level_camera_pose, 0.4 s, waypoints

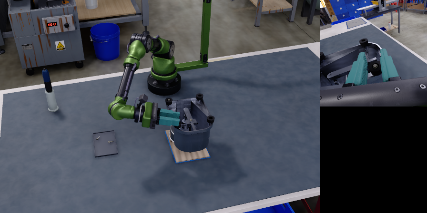R 43 982 1165, 99 15 -6, -6 1 -100, 28. Camera 1209, -1 62 78, 100 2 0
R511745541599515494494501400028

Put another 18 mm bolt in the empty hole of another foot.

R503737544595530494486527405028
